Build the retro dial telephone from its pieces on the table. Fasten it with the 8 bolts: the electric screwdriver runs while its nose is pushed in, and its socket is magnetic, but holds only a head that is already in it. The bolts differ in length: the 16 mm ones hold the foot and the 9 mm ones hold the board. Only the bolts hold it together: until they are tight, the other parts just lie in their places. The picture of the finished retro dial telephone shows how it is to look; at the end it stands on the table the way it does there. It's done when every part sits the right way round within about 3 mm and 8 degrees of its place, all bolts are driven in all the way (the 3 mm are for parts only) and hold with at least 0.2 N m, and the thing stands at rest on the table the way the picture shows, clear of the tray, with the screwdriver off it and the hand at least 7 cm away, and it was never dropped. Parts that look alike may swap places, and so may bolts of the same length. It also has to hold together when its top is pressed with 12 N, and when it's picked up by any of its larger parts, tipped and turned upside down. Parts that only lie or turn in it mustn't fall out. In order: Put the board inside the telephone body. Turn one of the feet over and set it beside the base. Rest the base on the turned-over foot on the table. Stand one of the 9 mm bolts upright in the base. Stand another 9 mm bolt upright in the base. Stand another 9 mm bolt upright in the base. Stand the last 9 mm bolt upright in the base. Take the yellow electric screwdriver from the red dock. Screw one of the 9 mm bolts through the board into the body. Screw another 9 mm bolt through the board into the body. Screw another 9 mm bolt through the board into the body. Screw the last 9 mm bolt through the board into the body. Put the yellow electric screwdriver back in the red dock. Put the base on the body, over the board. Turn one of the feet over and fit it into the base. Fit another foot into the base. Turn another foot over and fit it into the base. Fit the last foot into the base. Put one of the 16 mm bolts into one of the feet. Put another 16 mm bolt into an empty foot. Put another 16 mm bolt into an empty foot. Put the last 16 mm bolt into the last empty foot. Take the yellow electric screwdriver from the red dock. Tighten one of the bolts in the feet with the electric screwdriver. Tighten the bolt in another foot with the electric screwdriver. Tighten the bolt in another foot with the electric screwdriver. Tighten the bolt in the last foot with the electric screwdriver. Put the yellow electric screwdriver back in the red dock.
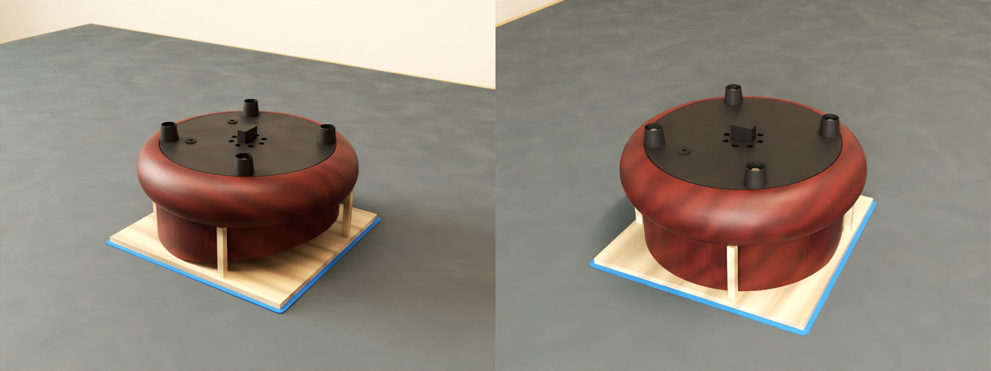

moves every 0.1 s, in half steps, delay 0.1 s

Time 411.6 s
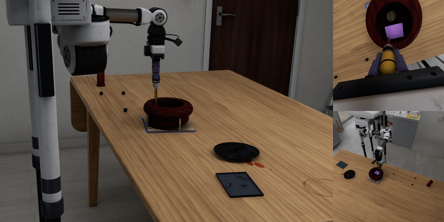C517 R495601688500600501517501401029e413540649

R499508502
hold
hold
hold
R500508500
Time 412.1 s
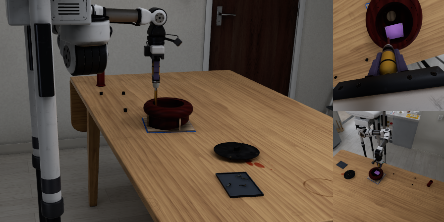C517 R495601688500600500517500401029e413541649

R500510500
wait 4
R498510499
hold
hold
R499510502
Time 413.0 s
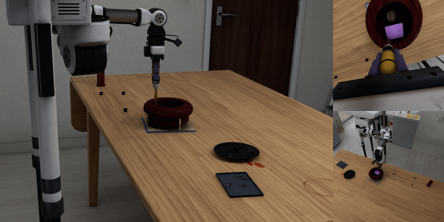C517 R495602688500600501517501401029e412541649

hold
hold
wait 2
R500510500
hold
hold
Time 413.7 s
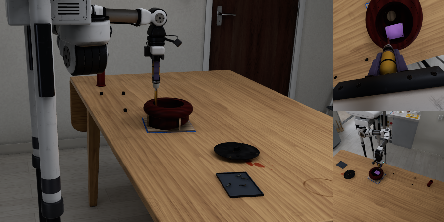C517 R495602688500600500517500401029e413541649

hold
hold
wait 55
R500506500
R499498502
R499492502
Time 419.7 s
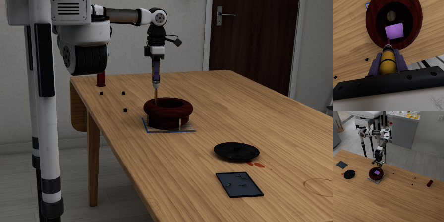C517 R495601688500600500517500401029e413540649

R497488500
R499472502
R500452500
R513446491
R528448477
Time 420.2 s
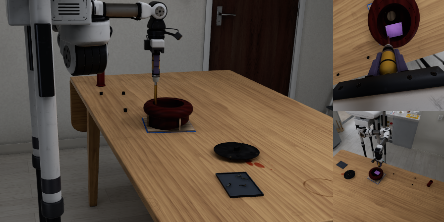C517 R495593687500600500517500401029e413536649

R549462458
R568480440
R576490431
R577492432
R577494432
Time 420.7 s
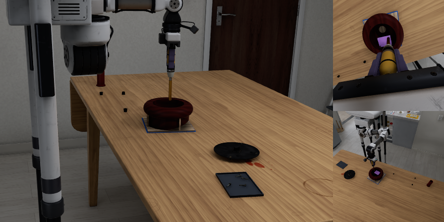C517 R513587672499600500517500401029e425531651

R579496433
R580498435
R577500435
R575502435
R573506434
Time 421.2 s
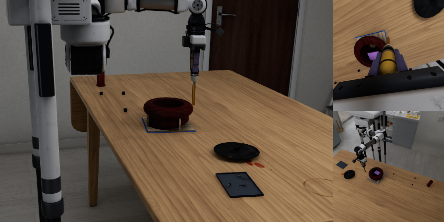C517 R534587655500600500517500401029e443529653

R576512433
R579518433
R577524435
R575532438
R569538441
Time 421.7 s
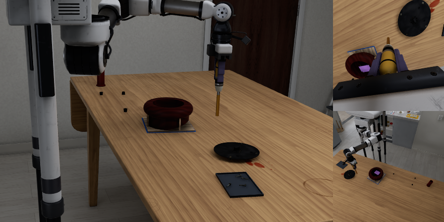C517 R554593638500600500517500401029e465531652

R564544441
R556546448
R546544455
R529536472
R515526489
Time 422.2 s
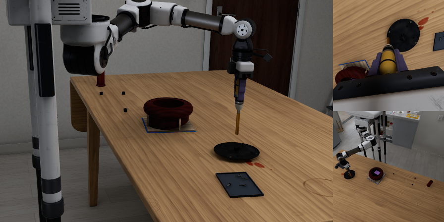C517 R568605625500600500517500401029e481536649

R503514500
hold
R500498500
hold
R500498500
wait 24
R506504500
R511510499
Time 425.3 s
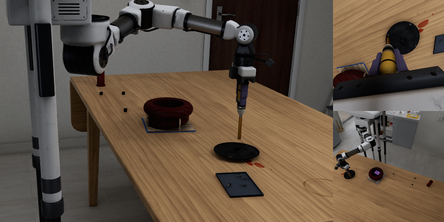C517 R569607625500600500517500401029e482538649

R514514499
R511512499
R506508500
hold
hold
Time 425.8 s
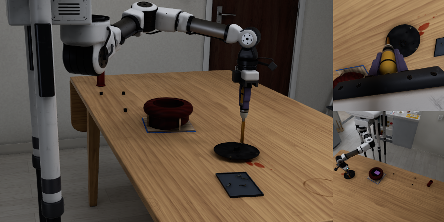C517 R571610625500600500517500401029e484539649

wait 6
R499500502
R499502502500508500500
R499504502500522500500
R502502501500534500500
R502502501500538500500
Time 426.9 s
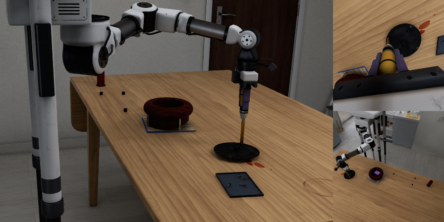C517 R571611626500600500506500400029e484540649

R500502500500538500500
R499500502500538500500
R499498502500540500500
R500498500500540500500
R500498500500538500500
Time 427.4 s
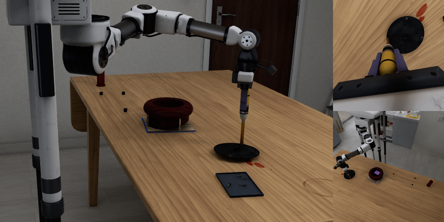C517 R571611626500600500474500403029e484542649

R502498501500538500500
R500498503500538500500
R502498501500538500500
R502498501500538500500
R500498500500540500500
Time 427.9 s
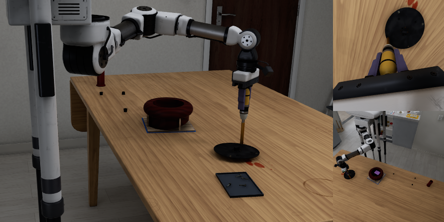C517 R571611626500600501439500421029e484543649

R500498500500540500500
R502498501500538500500
R502498501500538500500
R500500500500538500500
R500498500500538500500
